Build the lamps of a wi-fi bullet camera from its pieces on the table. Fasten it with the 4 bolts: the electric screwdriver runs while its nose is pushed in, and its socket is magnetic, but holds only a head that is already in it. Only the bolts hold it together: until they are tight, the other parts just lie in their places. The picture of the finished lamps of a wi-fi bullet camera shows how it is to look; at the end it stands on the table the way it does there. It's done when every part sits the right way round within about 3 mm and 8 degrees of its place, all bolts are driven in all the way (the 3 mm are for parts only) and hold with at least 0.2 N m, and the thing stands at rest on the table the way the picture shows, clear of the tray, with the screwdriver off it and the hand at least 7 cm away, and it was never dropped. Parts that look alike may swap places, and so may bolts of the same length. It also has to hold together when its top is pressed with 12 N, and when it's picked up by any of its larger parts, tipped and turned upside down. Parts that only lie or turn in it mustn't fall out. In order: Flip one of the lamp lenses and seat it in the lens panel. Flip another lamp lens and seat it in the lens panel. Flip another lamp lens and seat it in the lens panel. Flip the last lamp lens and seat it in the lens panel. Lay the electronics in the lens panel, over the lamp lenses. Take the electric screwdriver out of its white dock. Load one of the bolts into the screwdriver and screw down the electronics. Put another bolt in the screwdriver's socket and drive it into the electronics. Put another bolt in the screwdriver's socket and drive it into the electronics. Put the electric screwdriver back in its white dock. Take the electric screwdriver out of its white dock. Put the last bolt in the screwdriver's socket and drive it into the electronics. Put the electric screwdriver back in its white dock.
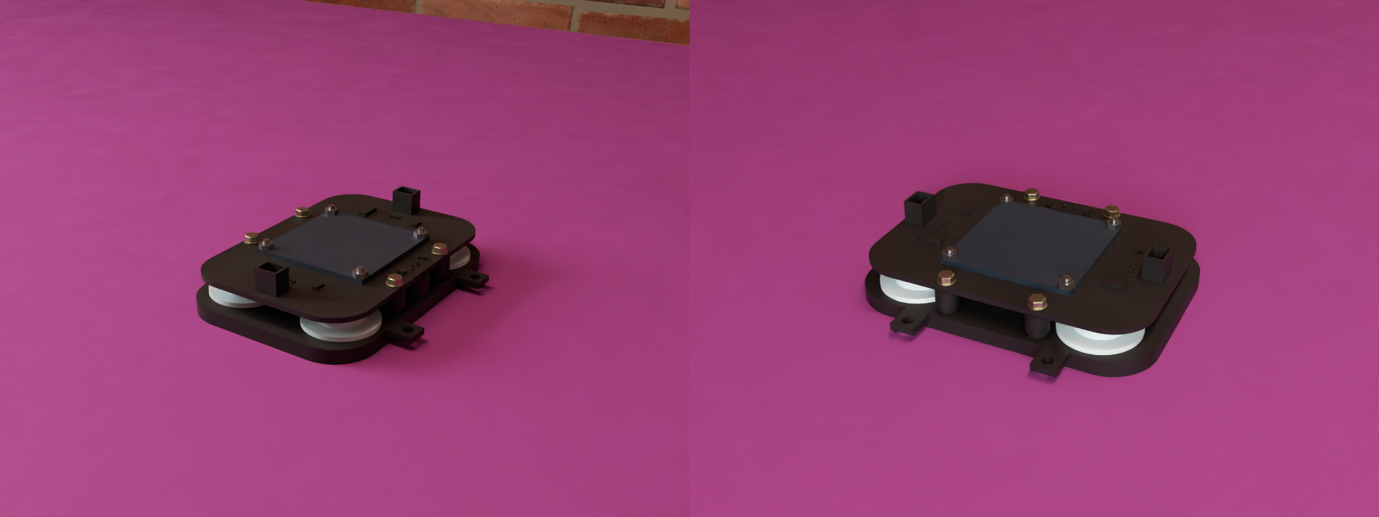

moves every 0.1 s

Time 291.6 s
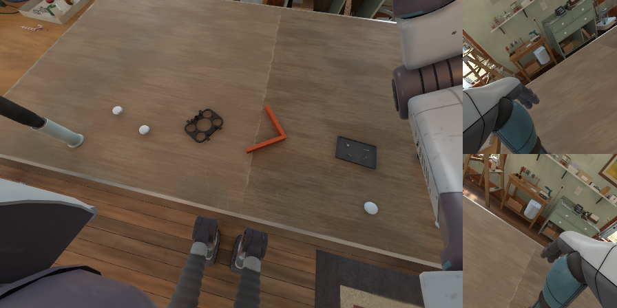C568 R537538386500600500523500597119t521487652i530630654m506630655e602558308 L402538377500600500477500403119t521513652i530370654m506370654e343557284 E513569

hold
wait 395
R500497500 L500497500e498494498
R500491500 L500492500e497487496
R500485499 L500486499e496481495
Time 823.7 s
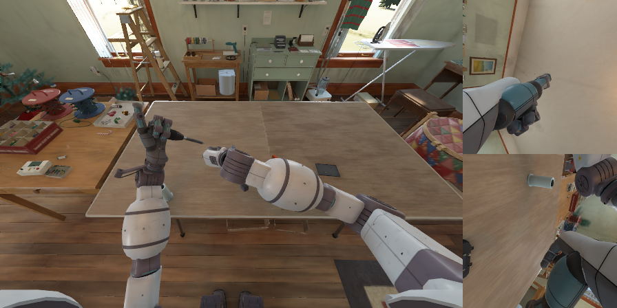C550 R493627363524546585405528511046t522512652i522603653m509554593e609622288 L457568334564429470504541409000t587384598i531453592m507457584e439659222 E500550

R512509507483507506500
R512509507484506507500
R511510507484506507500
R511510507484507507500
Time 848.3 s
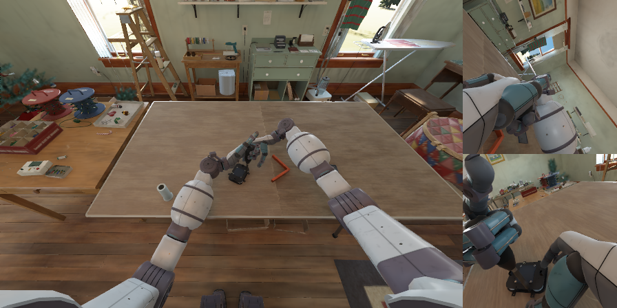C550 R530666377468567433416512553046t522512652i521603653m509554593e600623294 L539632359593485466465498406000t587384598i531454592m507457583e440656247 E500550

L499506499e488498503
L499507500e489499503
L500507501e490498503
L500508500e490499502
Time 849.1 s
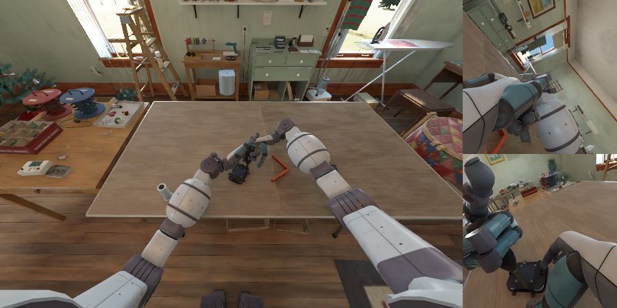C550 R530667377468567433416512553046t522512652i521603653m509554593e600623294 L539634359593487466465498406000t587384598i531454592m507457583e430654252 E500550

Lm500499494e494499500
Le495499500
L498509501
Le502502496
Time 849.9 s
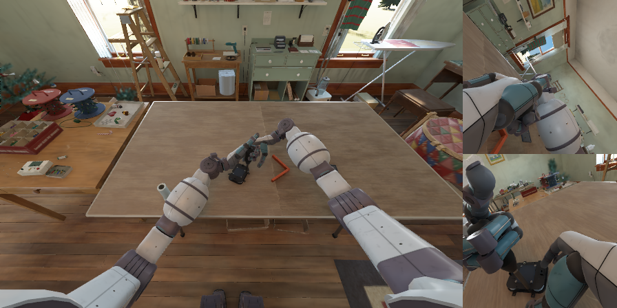C550 R530666377468567433416512553046t522512652i521603653m509554593e600623294 L539634359593488466465499406000t587384598i531454592m507457583e424652254 E500550

L498509501
hold
L498509502
hold
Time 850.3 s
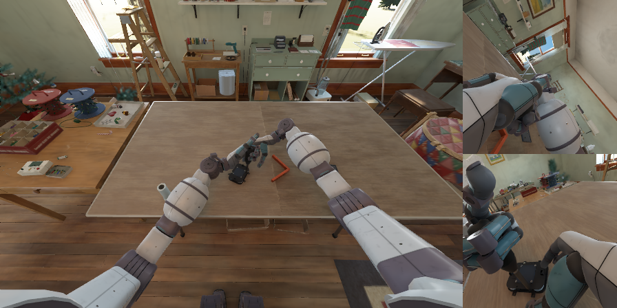C550 R530666377468567433416512553046t522512652i521603653m509554593e600623294 L539634359593488466465499406000t587384598i531454592m507457583e424652254 E500550

hold
hold
hold
hold
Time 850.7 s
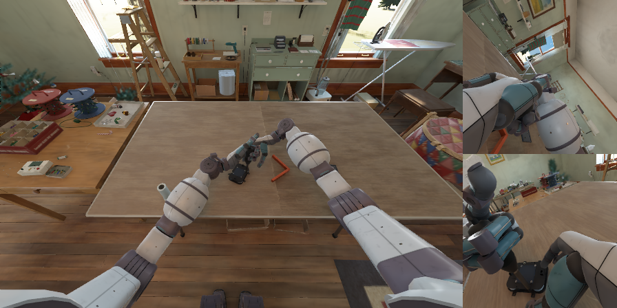C550 R530666377468567433416512553046t522512652i521603653m509554593e600623294 L539634359593488466465498406000t587384598i531454592m507457583e424652254 E500550

hold
hold
hold
hold
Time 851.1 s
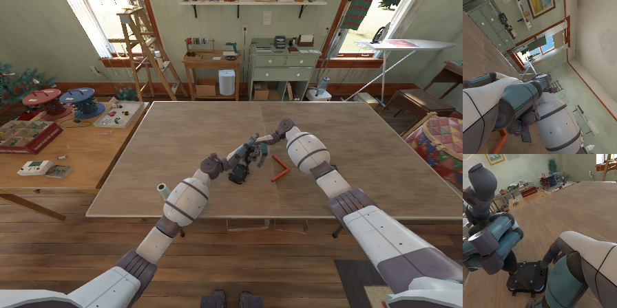C550 R530666377468567433416512553046t522512652i521603653m509554593e600623294 L539634359593487466465498406000t587384598i531454592m507457583e425652254 E500550

hold
hold
hold
hold
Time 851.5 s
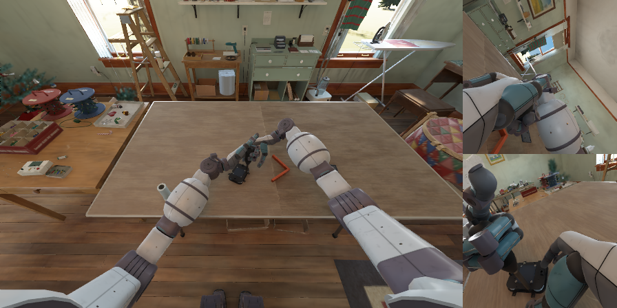C550 R530666377468567433416512553046t522512652i521603653m509554593e600623294 L539634359593487466465498406000t588384598i531454592m507457583e425652254 E500550

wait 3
L498507501
R499502498 L498504501
R497503495 L498501501
R494505489 L499498501e500500499
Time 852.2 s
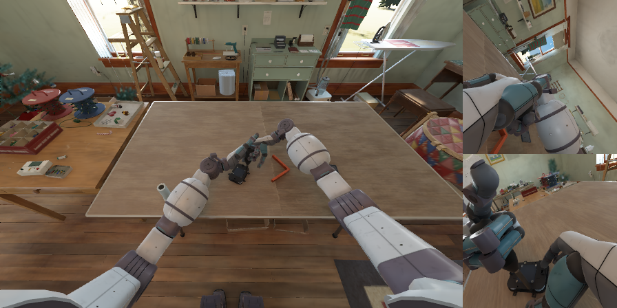C550 R529667375468567433416512553046t522512652i521603653m509554593e600624293 L539634359593487466465498406000t587384598i531454592m507457583e425652253 E500550

R491506484 L499496501
R490507480 L499498500
R490506481
R493504486
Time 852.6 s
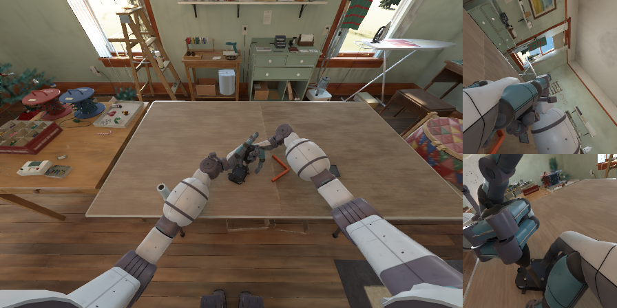C550 R525669368468567433416513553046t522512652i521603653m509554593e602628286 L539633359593485466465497406000t587384598i531454592m507458582e424652253 E500550

R497504491
R499503496
hold
hold
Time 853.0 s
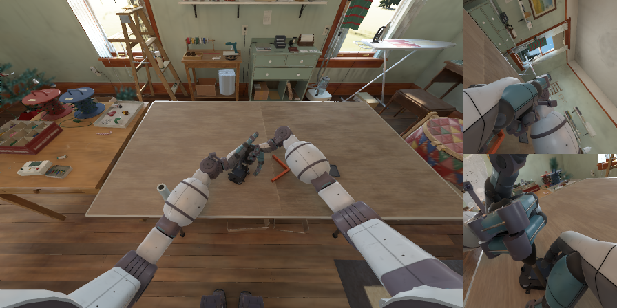C550 R524670365468567433416512553046t522512652i521603653m509554593e602629285 L539633359593484466465497406000t587384598i531454592m507458582e425652253 E500550

hold
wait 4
R500503499
R500504499
R500504499
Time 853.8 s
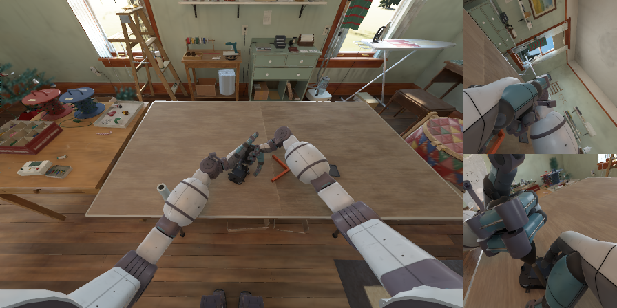C550 R524671365468567433416512553046t522512652i521603653m509554593e602629285 L539633359593485466465497406000t587384598i531454592m507458582e425652253 E500550

R500504500
R500504500
R500504500
R500504500
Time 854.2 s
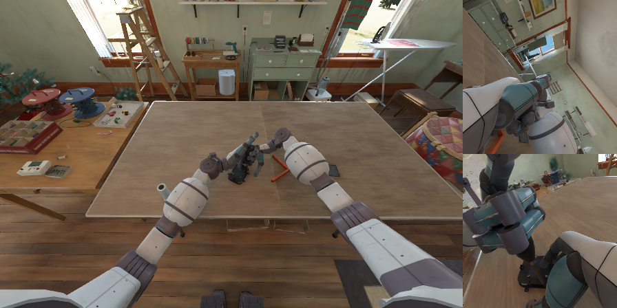C550 R524672365468567433416512553046t522512652i522603653m509554593e602629285 L539633359593485466465497406000t587384598i531454592m507458582e425652253 E500550

R500504500
R500504499i499501500
hold
R500504499i498502500
Rt499500499
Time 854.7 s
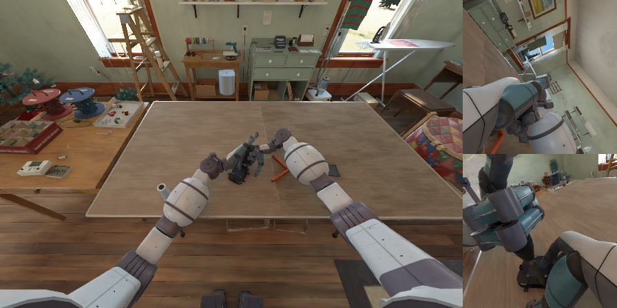C550 R524673366467567433416511553046t522512653i522602653m509554593e601629285 L539633359593485466465498406000t587384598i531454592m507458582e425652254 E500550

hold
Rt499500500
Ri498503500
Ri497503500
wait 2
Ri497504500e490508497
hold
Ri497504500
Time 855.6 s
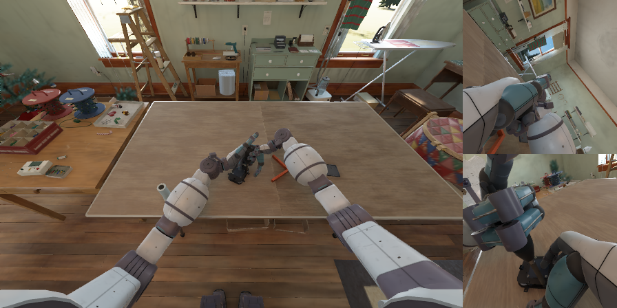C550 R524672366467567433416511553046t521512652i522602653m509554593e599631284 L539633359593485466465498406000t587384598i531454592m507458582e425652254 E500550

hold
Ri497505500
hold
hold
hold
hold
hold
Ri496506500
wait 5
Ri497507500
hold
hold
Ri497507499
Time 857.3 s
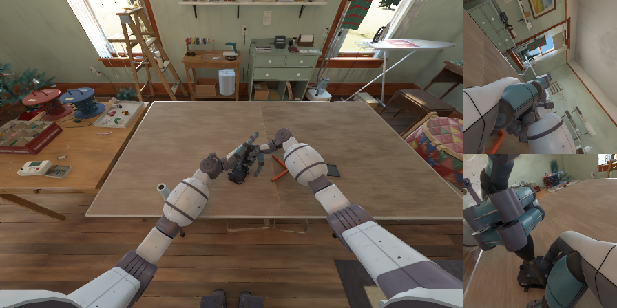C550 R524672366467567433416511553046t521512652i521603653m509554593e599631284 L539633359593485466465498406000t587384598i531454592m507458582e425652254 E500550

hold
hold
hold
Ri497507500
hold
Ri497508500
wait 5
Ri497508499
hold
hold
hold
